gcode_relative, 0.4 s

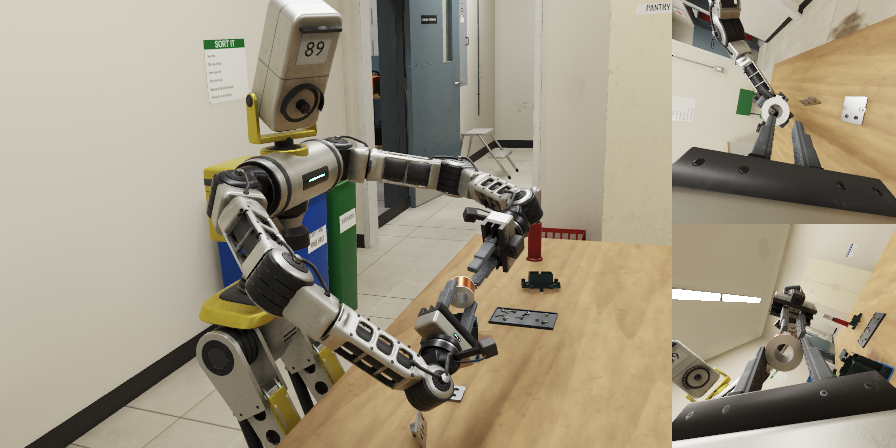R 465 -150 214, 0 92 40, 51 34 -79, 48. L 471 -66 232, -26 -88 -41, 0 42 -91, 24. Base. Camera 789 -1313 667, -42 87 -25, 90 42 -6

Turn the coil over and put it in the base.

T1 G91 G1 X5.0 Y12.4 Z4.0 A1.0 B0.8 C0.4 S35.8
T2 G91 G1 X0.0 Y-9.6 Z-4.5
